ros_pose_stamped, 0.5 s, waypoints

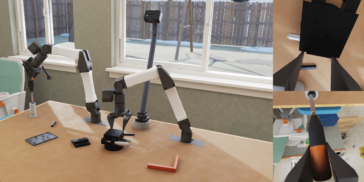R 169 -721 255, 17 -68 -72, 97 24 0, 36. L 261 -33 80, -1 1 -100, 14 -99 -1, 64. Camera 1555 667 728, -87 -40 -28, -42 91 2
right_pose: {position: {x: 0.1688, y: -0.7209, z: 0.2553}, orientation: {x: 0.569, y: 0.731, z: -0.232, w: 0.297}}
right_gripper: {position: 0.0359}
left_pose: {position: {x: 0.2611, y: -0.0335, z: 0.0795}, orientation: {x: -0.997, y: -0.071, z: 0.005, w: 0.006}}
left_gripper: {position: 0.0636}

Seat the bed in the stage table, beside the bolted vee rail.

right_pose: {position: {x: 0.1689, y: -0.7209, z: 0.2552}, orientation: {x: 0.569, y: 0.731, z: -0.232, w: 0.297}}
right_gripper: {position: 0.0259}
left_pose: {position: {x: 0.2597, y: -0.0337, z: 0.1093}, orientation: {x: -0.997, y: -0.071, z: 0.004, w: 0.006}}
